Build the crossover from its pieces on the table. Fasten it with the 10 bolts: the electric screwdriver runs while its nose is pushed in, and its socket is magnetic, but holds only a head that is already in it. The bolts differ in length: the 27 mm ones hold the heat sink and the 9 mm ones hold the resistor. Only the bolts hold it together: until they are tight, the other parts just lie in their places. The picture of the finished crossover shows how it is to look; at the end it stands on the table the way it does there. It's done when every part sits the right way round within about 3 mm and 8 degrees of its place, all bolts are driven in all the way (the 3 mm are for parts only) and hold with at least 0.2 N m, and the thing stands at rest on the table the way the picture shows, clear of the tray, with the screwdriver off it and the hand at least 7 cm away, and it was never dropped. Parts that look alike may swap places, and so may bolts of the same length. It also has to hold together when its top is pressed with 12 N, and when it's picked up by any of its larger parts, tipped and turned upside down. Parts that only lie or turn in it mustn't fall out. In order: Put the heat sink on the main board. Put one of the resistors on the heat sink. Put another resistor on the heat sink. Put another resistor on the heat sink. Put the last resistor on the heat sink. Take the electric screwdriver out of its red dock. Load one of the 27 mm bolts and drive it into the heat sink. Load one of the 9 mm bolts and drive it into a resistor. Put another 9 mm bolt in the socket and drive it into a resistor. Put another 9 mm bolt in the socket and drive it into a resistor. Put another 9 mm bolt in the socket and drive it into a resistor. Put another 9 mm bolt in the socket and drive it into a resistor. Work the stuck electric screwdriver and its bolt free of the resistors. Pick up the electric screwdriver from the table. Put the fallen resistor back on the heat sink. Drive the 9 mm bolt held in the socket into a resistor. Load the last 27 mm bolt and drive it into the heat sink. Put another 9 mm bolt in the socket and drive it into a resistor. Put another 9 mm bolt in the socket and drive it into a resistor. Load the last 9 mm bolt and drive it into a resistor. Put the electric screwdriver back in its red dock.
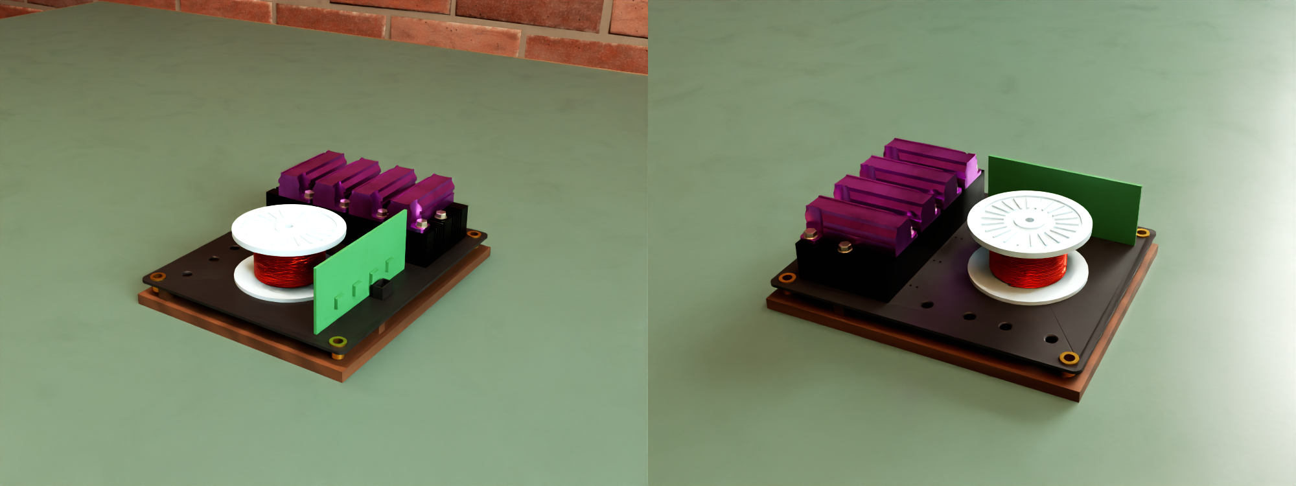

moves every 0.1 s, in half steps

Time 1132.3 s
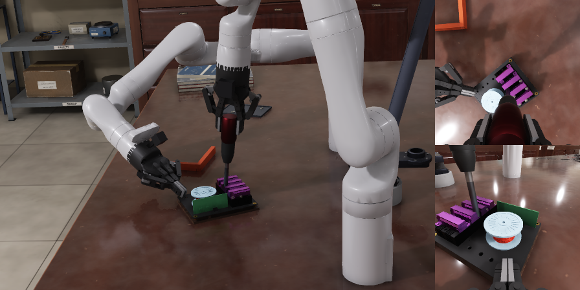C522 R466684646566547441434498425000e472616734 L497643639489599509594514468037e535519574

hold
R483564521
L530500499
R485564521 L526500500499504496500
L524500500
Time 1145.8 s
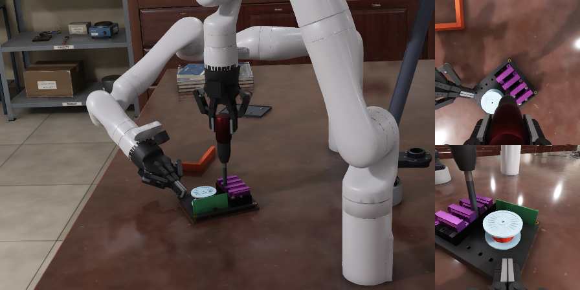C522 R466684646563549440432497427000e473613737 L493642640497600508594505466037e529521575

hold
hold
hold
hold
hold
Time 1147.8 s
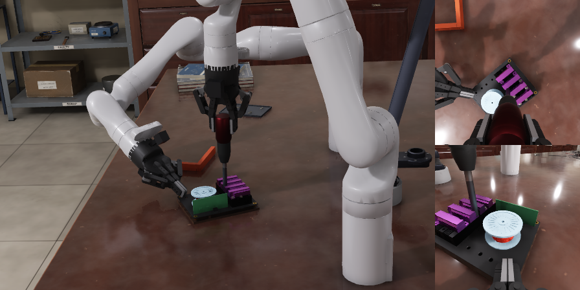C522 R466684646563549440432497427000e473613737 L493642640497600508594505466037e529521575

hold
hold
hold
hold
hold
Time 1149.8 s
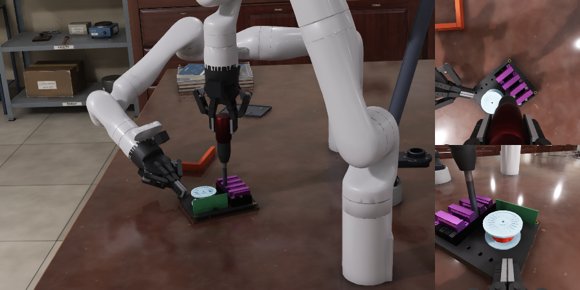C522 R466684646563549440432497427000e473613737 L493642640497600508594505466037e529521575

hold
hold
hold
hold
hold
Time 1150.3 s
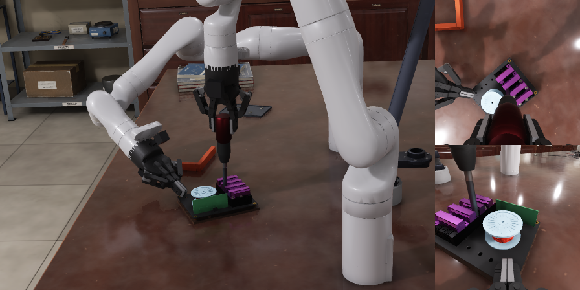C522 R466684646563549440432497427000e473613737 L493642640497600508594505466037e529521575

R506556515 L500494500
R506550513 L500494500504500497500
R506544513 L498496500
R506540513
R506534513
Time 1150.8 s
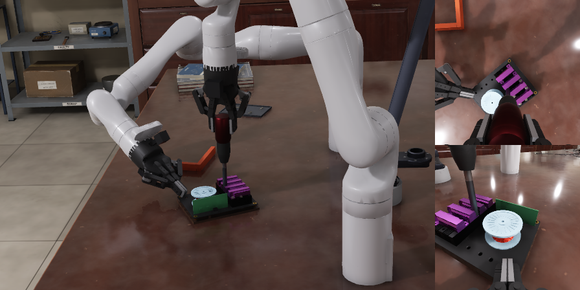C522 R466684646562550440432497427000e473612737 L493642640498600508594505466037e528521575

R506530513 L498496500
R506528513
hold
L498498500502500500500
hold
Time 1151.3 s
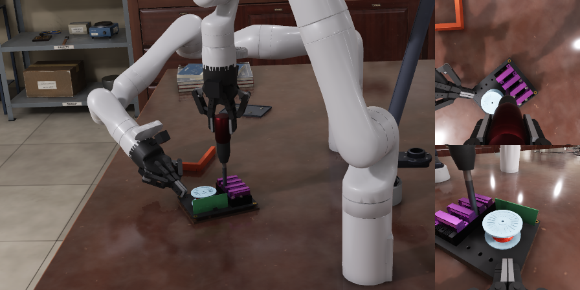C522 R466684646562551441432498427000e473611737 L493642640499600508594504466037e528522575

hold
L500498500
hold
hold
hold
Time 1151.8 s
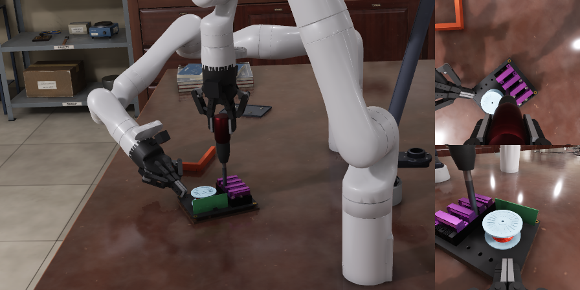C522 R466684646562551441432498427000e473611737 L493642640499600508594504466037e527522575

L500498500504500501500
hold
hold
hold
hold
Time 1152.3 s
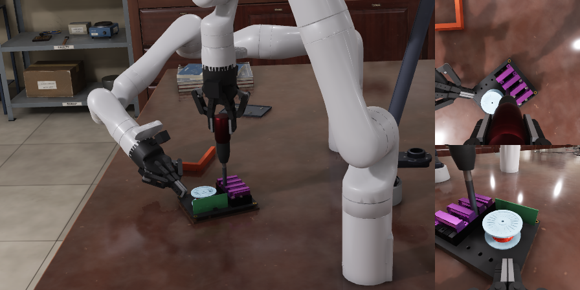C522 R466684646562551441432498427000e473611737 L493642640499600508594504466037e528522575

hold
hold
R506524513
R506522511 L500498502504500501500
R506516511
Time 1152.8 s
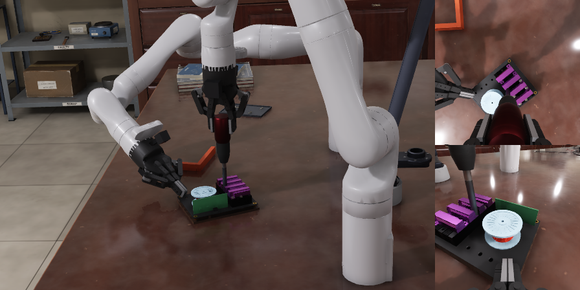C522 R466684646562551441432498427000e473611737 L493642640499600508594504466037e528522575

R506510511
R505502509
R503492504
R500482498
R498502498498500500500 L500498500
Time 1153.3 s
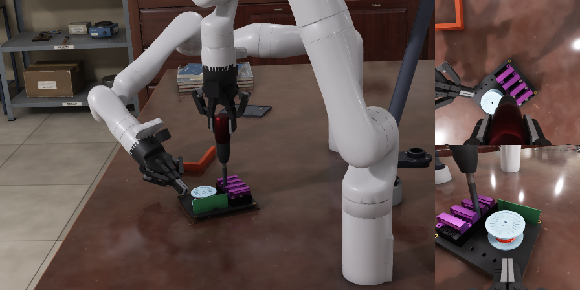C522 R466682647562553442432500427000e473609737 L493642640499600508594504466037e528522575

hold
hold
R500500500
hold
hold
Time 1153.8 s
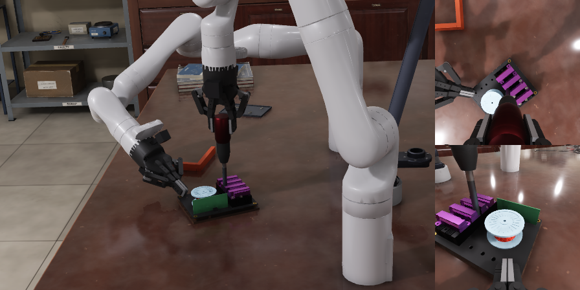C522 R466683647562552441432499427000e473610738 L493642639499600509594504466037e528522575

hold
R500494500
R500488500
R500480500
R500476502
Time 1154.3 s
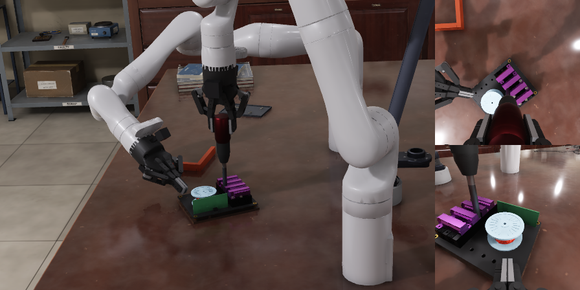C522 R466681647562552441432499427000e474609738 L493642639499600509594504466037e528522575

R500476500
R500478500
R502486500
hold
hold
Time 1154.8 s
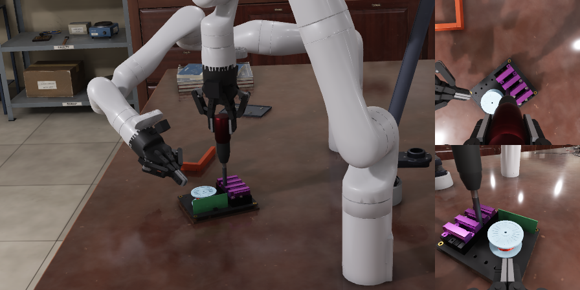C522 R466677647562552441432499427000e474605739 L493642639499600509594504466037e528522575

hold
hold
hold
hold
R498498502
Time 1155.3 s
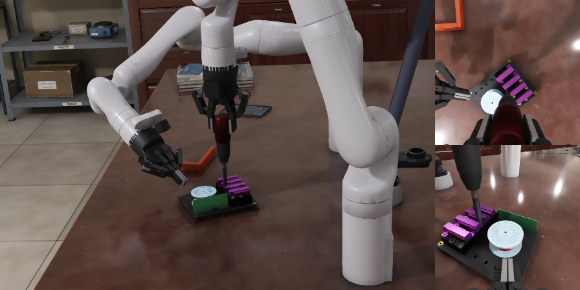C522 R466677647562552441432499427000e474606739 L493642639499600509594504466037e528522575

R499494508
R498488516498500500500
R498482527498502498500
R503480532496504499500
R511478535496510499500
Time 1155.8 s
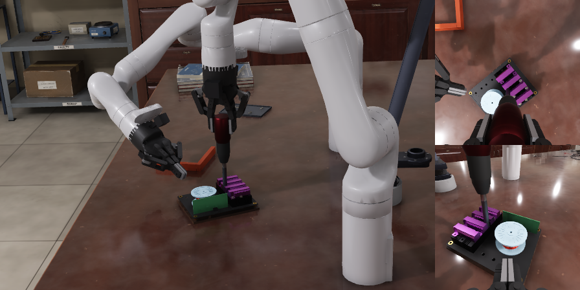C522 R466674652561551439431498428000e476604744 L493642639499600509594504466037e528522575

R523482531495516497500
R530486526495524497500
R538490523493528497500
R540492520493530497500
R543492520493532497500
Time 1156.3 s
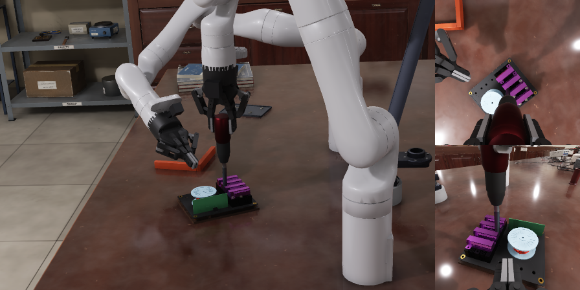C522 R474671659549546426417497444000e485597766 L493642639499600509594504466037e528522575

R545492519493532495500
R546492521493532495500 L500498502502500502500
R544494522493532495500
R543494520493530495500
R543494516491530493500
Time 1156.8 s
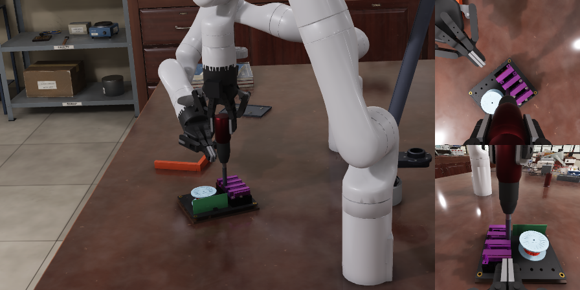C522 R486669663528540413405498469000e501595788 L493642640499600508594504466037e528522575

R541494506491526495500
R539498492493520497500 L500498500
R539502476495512497500
R537506466
R532508459
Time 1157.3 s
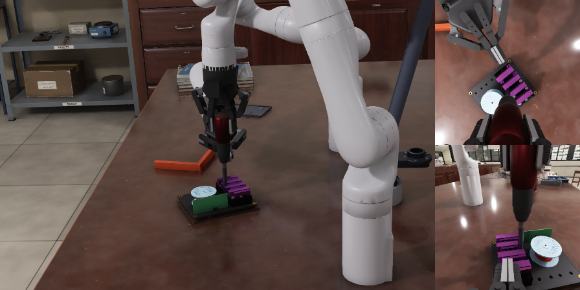C522 R496669660516534407401501484000e509602798 L493642639499600509594504466037e528522575

R527506453500502500500
R520506457
R514506459
R509510464
R509512464
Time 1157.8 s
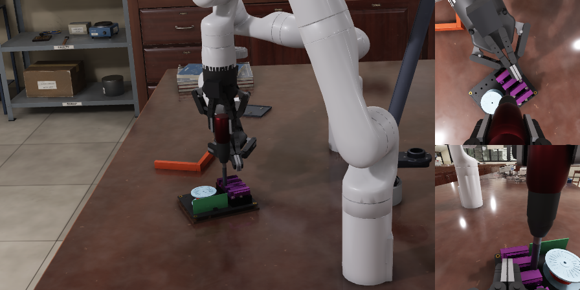C522 R501671649515534407401501484000e502608792 L493642639499600509594504466037e528521575

R506512471
R504508475
R503506481
R502504486
R501502492
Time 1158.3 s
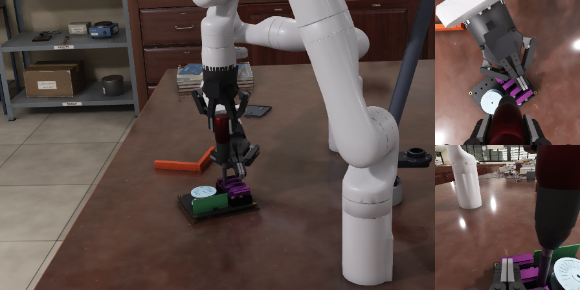C522 R502673643515534407401501484000e497612788 L493642639499600509594504466037e528521575

hold
hold
R500500500
hold
hold
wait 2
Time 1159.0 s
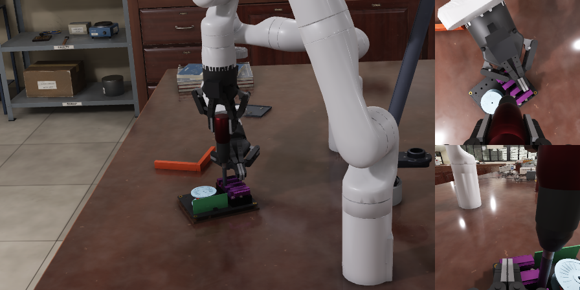C522 R502673642515534407401501484000e497613788 L493642639499600509594504466037e528522575

hold
hold
hold
hold
hold
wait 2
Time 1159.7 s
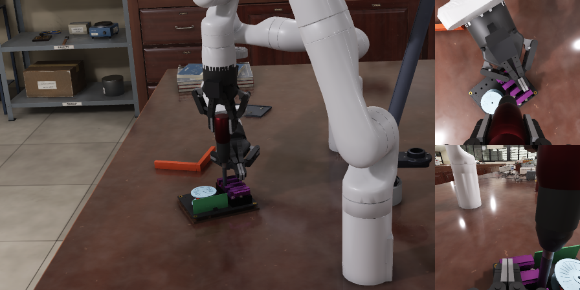C522 R502673642515534407401501484000e497613788 L493642639499600509594504466037e528521575

hold
hold
hold
hold
hold
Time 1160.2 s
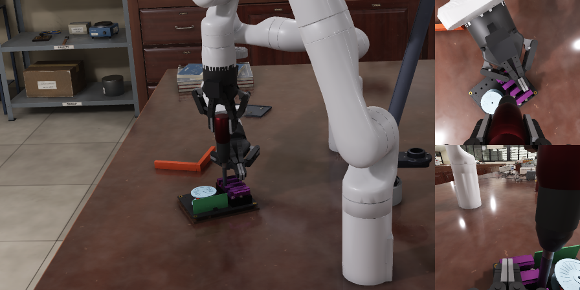C522 R502673642515534407401501484000e497613788 L493642639499600509594504466037e528522575

hold
hold
hold
hold
hold
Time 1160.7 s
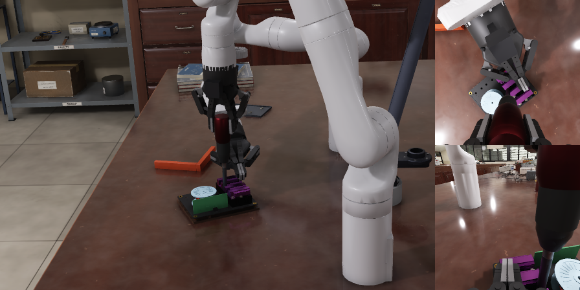C522 R502673642515534407401501484000e497613788 L493642639499600509594504466037e528521575

hold
hold
hold
hold
hold
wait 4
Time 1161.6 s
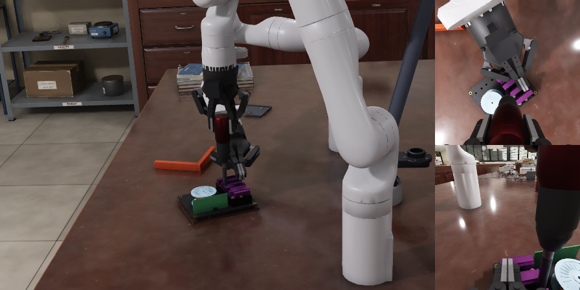C522 R502673642515534407401501484000e497613788 L493642639499600509594504466037e528521575

hold
hold
hold
hold
hold
hold
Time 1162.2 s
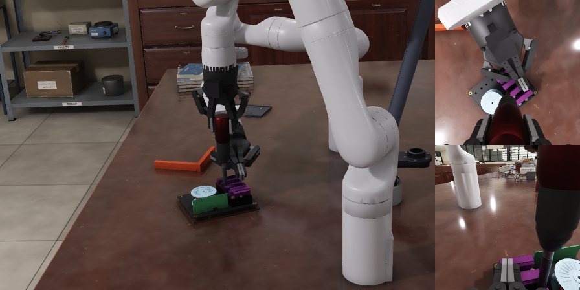C522 R502673642515534407401501484000e497613788 L493642639499600509594504466037e528521575

hold
hold
hold
hold
hold
hold
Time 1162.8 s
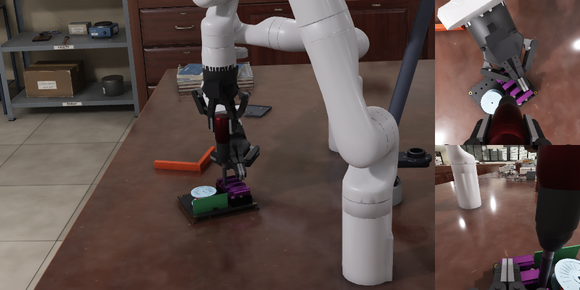C522 R502673642515534407401501484000e497613788 L493642639499600509594504466037e528521575

hold
hold
hold
hold
hold
hold
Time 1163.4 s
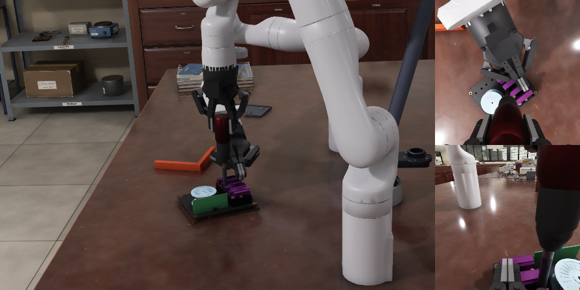C522 R502673642515534407401501484000e497613788 L493642639499600509594504466037e528521575

hold
hold
hold
hold
hold
hold
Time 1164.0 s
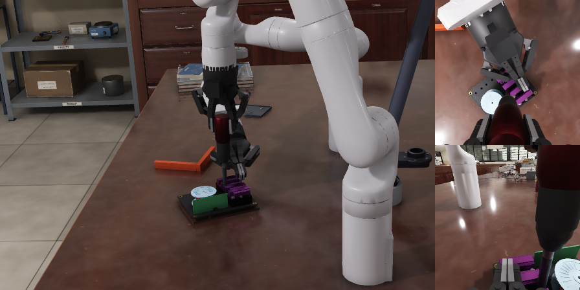C522 R502673642515534407401501484000e497613788 L493642639499600509594504466037e528521575

R500502498
R498506498
R498512498
R498514500
R500514500
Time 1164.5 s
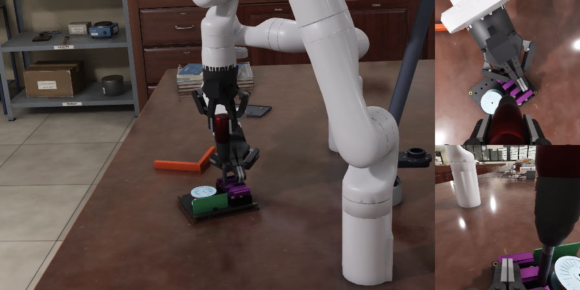C522 R502675642515534407401501484000e497615787 L493642639499600509594504466037e528521575

R500512500
R500516500
R500518498
R500520498
hold
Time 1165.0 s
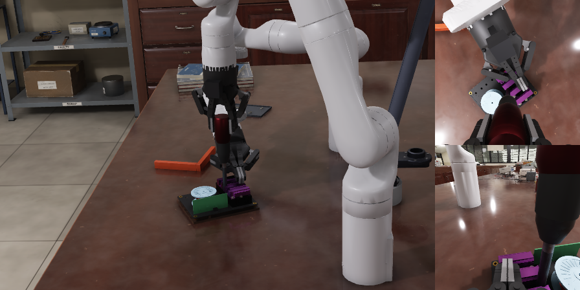C522 R502675642515533407401500484000e497617788 L493642639499600509594504466037e528522575

hold
hold
hold
hold
hold
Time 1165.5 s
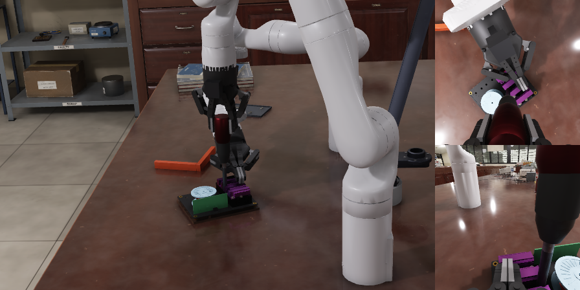C522 R502675642515533407401500484000e497617788 L493642639499600509594504466037e528522575

hold
hold
hold
hold
hold
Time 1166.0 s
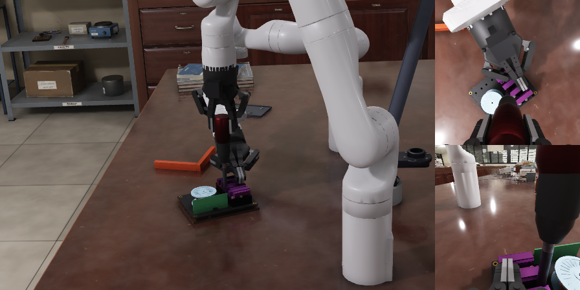C522 R502675642515533407401500484000e497617788 L493642639499600509594504466037e528522575

hold
hold
hold
R500522500 L496498501502500500500
R500524500 L494496501502500498500
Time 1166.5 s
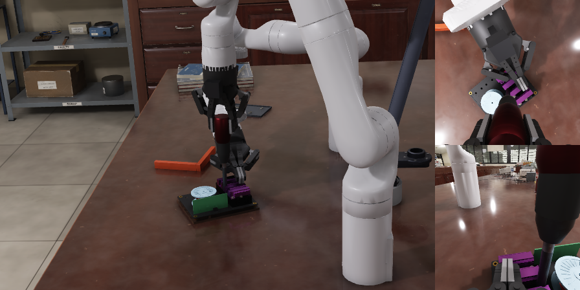C522 R502675642515532407401500484000e497617788 L493642640499600508594504466037e528522575

R500526500 L492496501502500498500
R500528502 L492494501502500498500
R500530502 L492494501
L492492501502500500500
R500532502 L494492501
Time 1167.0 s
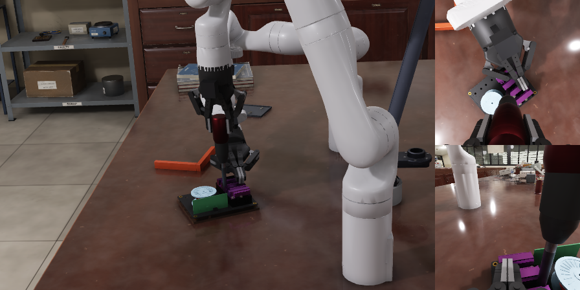C522 R502675642515531406401500484000e498619789 L492642640502600508594501466037e525523576

hold
hold
hold
hold
hold
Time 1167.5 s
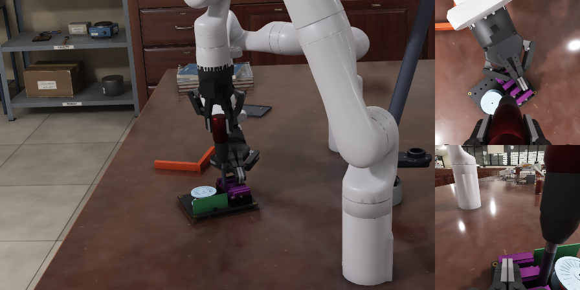C522 R502675642515531406401499484000e498619789 L491642640502600508594500466037e525523576

hold
hold
hold
hold
hold
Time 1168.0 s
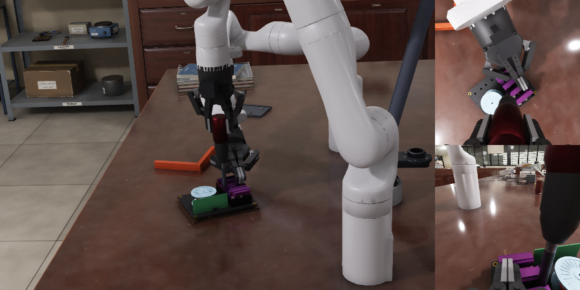C522 R502675642515531406401499484000e498619789 L491642640502600508594500466037e525523576

hold
hold
hold
hold
hold
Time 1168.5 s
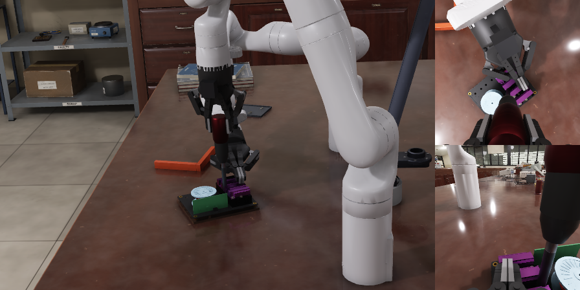C522 R502675642515531406401499484000e498619789 L491642640502600508594500466037e525523576

hold
hold
hold
hold
hold
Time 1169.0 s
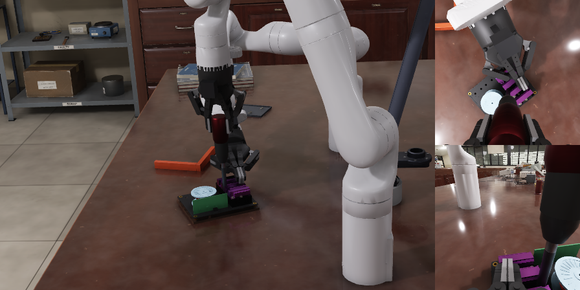C522 R502675642515531406401499484000e498619789 L491642640502600508594500466037e525523576

hold
hold
hold
hold
hold
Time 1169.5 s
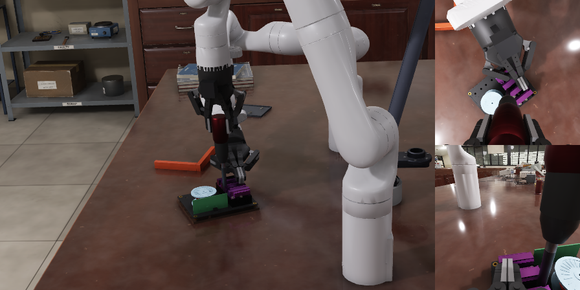C522 R502675642515531406401499484000e498619789 L491642640502600508594500466037e525523576

hold
hold
hold
hold
hold
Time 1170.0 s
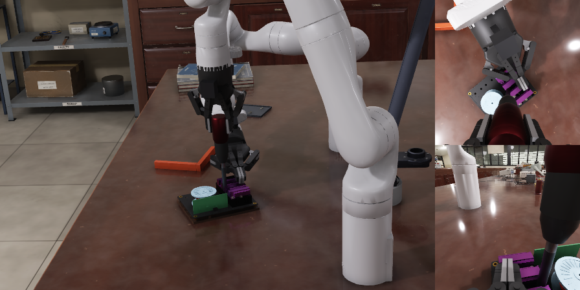C522 R502675642515531406401499484000e498619789 L491642640502600508594500466037e525523576

hold
hold
hold
L494492501
hold
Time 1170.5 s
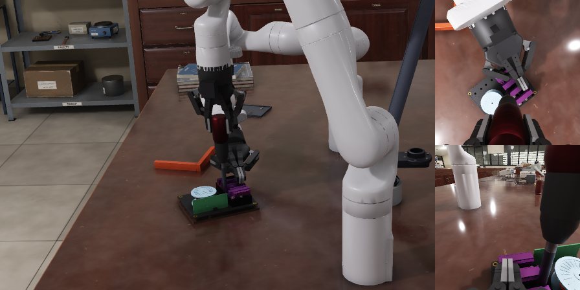C522 R502675642515531406401499484000e498619789 L491642640502600508594500466037e525523576

L494492501502500500500
L490492502
R502534502 L488492502502500500500
R502536502 L486492502502498500500
L486492502502498500500
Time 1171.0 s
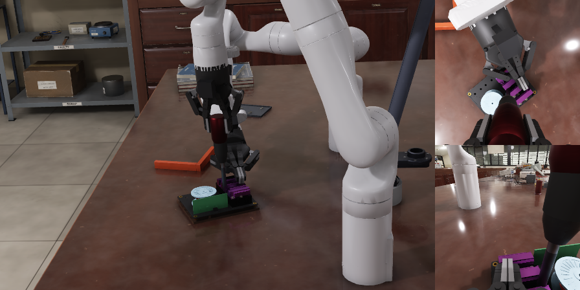C522 R502675642515531406401499484000e498619789 L491642640504600507594498466037e523524577

R505538503 L484492502504500499500
L484492500504500499500
R504540501510500498500 L484492502504498499500
L484492500504498499500
hold
